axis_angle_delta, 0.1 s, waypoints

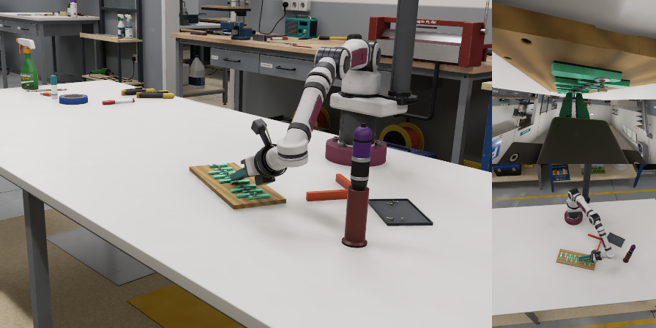R 449 8 793, -17 -87 -46, 98 -20 0, 6. Camera 1346 1030 1213, -64 -71 -27, -75 66 2

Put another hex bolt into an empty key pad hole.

position: 0.1 0.0 -0.2; rotation: 0.97 -0.03 -0.24 0.7; gripper: 1.4
